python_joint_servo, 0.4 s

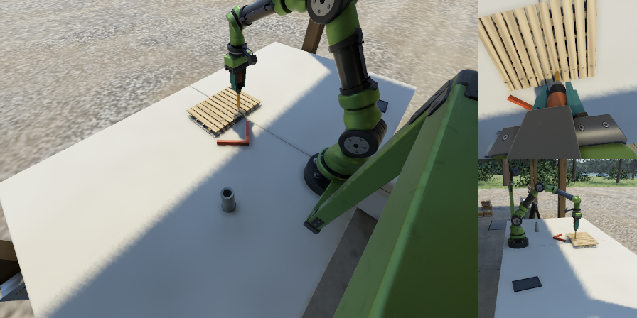R joints -1 33 -10 81 -17 79 -30, 481 -53 906, 0 -2 -100, -3 -100 2, 33. Camera 29 445 1297, 40 -44 -80, -74 -67 0
arm.servo_j([-0.014, 0.570, -0.171, 1.420, -0.301, 1.370, -0.517])
arm.gripper.move(0.033)

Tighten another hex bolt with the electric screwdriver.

arm.servo_j([-0.009, 0.576, -0.165, 1.438, -0.279, 1.339, -0.513])
arm.gripper.move(0.023)
